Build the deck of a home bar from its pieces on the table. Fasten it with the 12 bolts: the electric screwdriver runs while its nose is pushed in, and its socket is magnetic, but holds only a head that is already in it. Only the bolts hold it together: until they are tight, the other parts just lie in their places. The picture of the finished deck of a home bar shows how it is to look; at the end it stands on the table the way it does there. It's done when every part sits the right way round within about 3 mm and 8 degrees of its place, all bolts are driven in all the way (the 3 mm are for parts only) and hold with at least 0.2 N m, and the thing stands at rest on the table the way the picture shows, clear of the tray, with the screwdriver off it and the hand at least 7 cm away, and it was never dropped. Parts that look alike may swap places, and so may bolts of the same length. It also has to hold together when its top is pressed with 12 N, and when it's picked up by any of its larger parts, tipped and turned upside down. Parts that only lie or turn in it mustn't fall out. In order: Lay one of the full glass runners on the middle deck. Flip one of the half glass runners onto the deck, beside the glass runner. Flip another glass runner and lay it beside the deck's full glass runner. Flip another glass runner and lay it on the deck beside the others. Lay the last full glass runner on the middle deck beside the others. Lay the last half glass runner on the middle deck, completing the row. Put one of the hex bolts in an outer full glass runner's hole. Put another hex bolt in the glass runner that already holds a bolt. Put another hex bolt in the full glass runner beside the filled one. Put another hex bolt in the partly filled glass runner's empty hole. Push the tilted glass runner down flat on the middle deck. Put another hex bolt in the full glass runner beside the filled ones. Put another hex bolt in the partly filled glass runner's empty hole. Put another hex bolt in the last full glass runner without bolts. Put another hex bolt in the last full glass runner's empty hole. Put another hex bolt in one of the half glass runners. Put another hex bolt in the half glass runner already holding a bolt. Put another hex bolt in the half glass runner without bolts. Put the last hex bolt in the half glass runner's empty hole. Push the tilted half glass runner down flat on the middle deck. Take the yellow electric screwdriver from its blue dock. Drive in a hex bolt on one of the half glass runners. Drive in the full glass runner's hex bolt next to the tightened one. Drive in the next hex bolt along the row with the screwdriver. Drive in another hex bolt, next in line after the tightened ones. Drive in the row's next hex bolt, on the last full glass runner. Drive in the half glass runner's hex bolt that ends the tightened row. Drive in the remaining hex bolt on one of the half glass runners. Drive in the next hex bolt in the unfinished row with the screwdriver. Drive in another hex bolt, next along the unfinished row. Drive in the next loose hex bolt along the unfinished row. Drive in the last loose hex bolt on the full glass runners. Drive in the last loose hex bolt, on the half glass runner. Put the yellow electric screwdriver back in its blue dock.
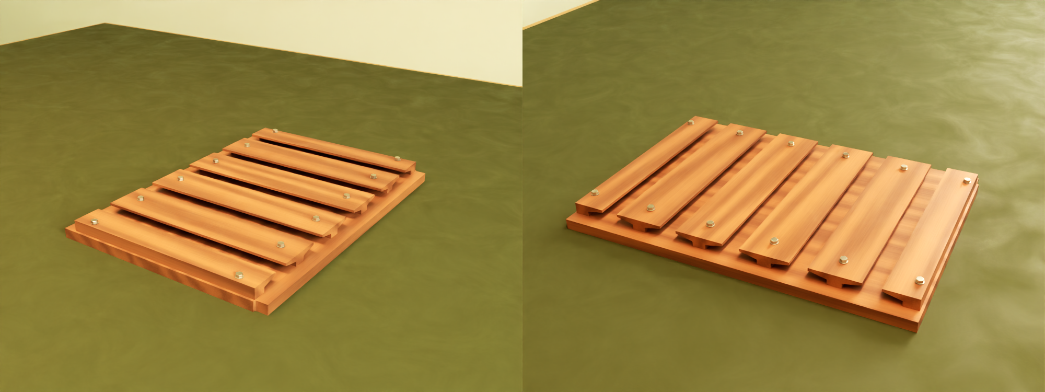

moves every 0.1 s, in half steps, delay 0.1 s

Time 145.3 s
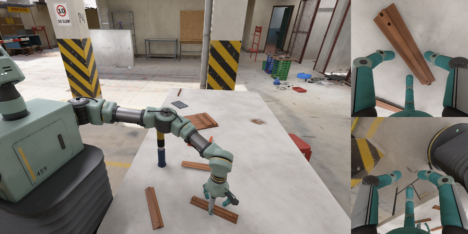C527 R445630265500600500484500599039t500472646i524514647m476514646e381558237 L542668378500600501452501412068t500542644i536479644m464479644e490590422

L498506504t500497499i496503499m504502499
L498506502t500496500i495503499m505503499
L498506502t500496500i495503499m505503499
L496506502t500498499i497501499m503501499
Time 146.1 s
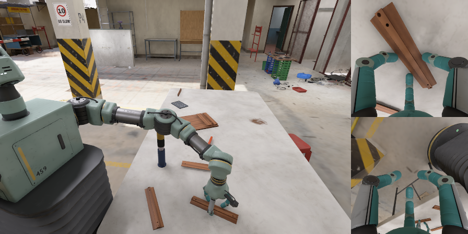C527 R445630265500600500484500599039t500472646i524514647m476514646e381558237 L542670378500600501452500412055t500537642i530483642m470483642e490592421

L498510506t500499499i499501499m501500499
L498510506t500498499i499501499
Lm501501499
Li499501499
Lt500498499m501501499
Li499500499
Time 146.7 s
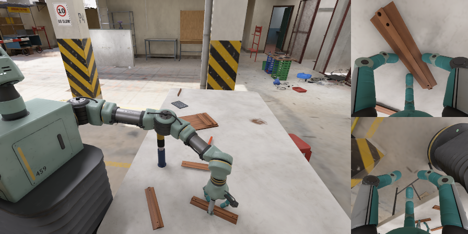C527 R445630265500600500484500599039t500472646i524514647m476514646e381558237 L542671378500600500452500412052t500536640i529483640m471483640e490592421

L498510506i499500499m501500499
L496512506t500498499i499500498
Lm501500498
Lt500498499
L498510506t500498499i499501498m501501498
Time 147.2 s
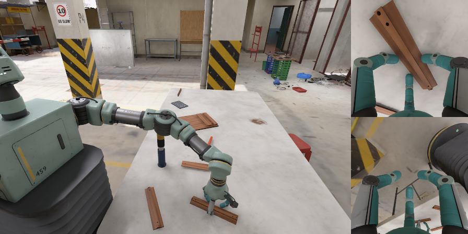C527 R445630265500600500484500599039t500472646i524514647m476514646e382558237 L542671378500600500452500412050t500535638i528483638m472483638e490593421

hold
Lt500497499m502502498
Lt500497499i499502498
hold
Lt500496499i498502498m501502498
Lm502502498
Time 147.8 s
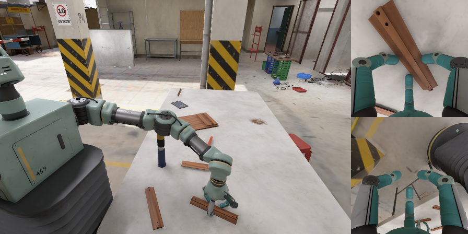C527 R445630265500600500484500599039t500472646i524514647m476514646e382558237 L542672378500600500452500412050t500535636i527483635m473483636e490593421

hold
L498502506t500495498
L498498506i499503498
L498496504
L498488504m501503498
L498478504
L496464504
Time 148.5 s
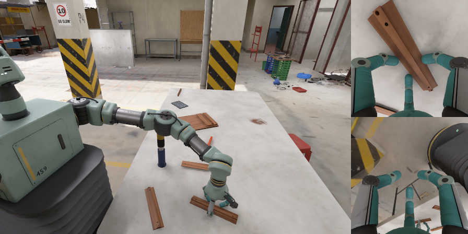C527 R445630265500600500484500599039t500472646i524514647m476514646e381558237 L542672378500600501452501412049t500535635i526483634m474483634e490593421

L496452502
L496440502
L498428502m500503500
L498426502
